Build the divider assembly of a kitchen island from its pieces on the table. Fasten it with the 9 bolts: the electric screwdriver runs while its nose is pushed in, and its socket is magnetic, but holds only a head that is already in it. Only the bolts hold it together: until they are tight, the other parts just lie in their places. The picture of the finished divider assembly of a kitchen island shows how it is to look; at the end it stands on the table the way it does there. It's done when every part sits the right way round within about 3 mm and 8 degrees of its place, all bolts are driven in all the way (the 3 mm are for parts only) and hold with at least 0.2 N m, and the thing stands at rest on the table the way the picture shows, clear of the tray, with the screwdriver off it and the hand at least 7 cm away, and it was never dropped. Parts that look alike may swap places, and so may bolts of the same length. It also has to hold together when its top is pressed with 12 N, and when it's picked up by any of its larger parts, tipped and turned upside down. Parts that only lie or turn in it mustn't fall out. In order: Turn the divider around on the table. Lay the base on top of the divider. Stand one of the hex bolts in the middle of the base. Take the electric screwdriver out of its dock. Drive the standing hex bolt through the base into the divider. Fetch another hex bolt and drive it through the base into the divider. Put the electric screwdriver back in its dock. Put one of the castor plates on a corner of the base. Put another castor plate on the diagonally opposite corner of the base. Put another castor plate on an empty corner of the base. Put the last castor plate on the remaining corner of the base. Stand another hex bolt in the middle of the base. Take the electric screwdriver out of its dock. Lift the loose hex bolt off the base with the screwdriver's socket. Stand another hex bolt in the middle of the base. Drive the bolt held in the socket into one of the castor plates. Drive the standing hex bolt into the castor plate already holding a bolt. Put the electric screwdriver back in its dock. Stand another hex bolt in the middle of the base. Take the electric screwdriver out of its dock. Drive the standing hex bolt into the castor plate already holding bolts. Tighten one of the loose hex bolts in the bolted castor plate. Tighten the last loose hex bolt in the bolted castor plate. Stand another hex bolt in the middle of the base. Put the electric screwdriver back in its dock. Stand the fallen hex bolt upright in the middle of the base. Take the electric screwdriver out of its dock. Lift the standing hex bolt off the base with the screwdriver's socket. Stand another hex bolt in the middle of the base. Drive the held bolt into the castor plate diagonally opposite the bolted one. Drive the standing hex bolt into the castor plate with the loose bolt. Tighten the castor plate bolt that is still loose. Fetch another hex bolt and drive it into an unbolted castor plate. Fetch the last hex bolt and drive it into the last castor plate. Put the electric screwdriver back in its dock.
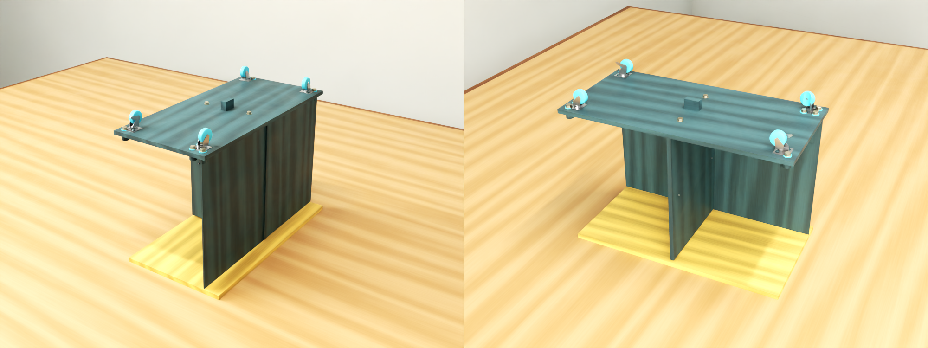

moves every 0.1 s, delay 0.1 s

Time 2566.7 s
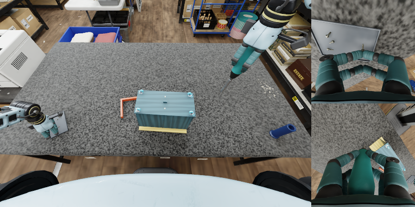C558 R570570334507600498429504429012t518485629i519513629m481507628r481492628e615538276 L358666309483598494560506420000t519506609i519493609m481494609r481506609e374559254 E500558

Ri505465476m506476485r506523486
Ri505465476m506476485r506523486
Ri505465476m506476485r506523486
Ri505465476m506476485r506523486
Ri505465476m506476485r506523486
Ri505465476m506476485r506523486
Ri505465476m506476485r506523486
Ri505465476m506476485r506523486
Ri505465476m506476485r506523486
Ri505465476m506476485r506523486
Ri505465476m506476485r506523486
Ri505465476m506476485r506523486
Ri505465476m506476485r506523486
Ri505465476m506476485r506523486
Ri505465476m506476485r506523486
Ri505465476m506476485r506523486
Ri505465476m506476485r506523486
Ri505465476m506476485r506523486
Ri505465476m506476485r506523486
Ri505465476m506476485r506523486
Ri505465476m506476485r506523486
Ri505465476m506476485r506523486
Ri505465476m506476485r506523486
Ri505465476m506476485r506523486
Ri505465476m506476485r506523486
Ri505465476m506476485r506523486
Ri505465476m506476485r506523486
Ri505465476m506476485r506523486
Ri505465476m506476485r506523486
Ri505465476m506476485r506523486
Ri505465476m506476485r506523486
Ri505465476m506476485r506523486
Ri505465476m506476485r506523486
Ri505465476m506476485r506523486
Ri505465476m506476485r506523486
Ri505465476m506476485r506523486
Ri505465476m506476485r506523486
Ri505465476m506476485r506523486
Ri505465476m506476485r506523486
Ri505465476m506476485r506523486
Ri505465476m506476485r506523486
Ri505465476m506476485r506523486
Ri505465476m506476485r506523486
Ri505465476m506476485r506523486
Ri505465476m506476485r506523486
Ri505465476m506476485r506523486
Ri505465476m506476485r506523486
Ri505465476m506476485r506523486
Ri505465476m506476485r506523486
Ri505465476m506476485r506523486
Ri505465476m506476485r506523486
Ri505465476m506476485r506523486
Ri505465476m506476485r506523486
Ri505465476m506476485r506523486
Ri505465476m506476485r506523486
Ri505465476m506476485r506523486
Ri505465476m506476485r506523486
Ri505465476m506476485r506523486
Ri505465476m506476485r506523486
Ri505465476m506476485r506523486
Ri505465476m506476485r506523486
Ri505465476m506476485r506523486
Ri505465476m506476485r506523486 L504495500
Ri505465476m506476485r506523486 L510489501
Ri505465476m506476485r506523486 L520480502
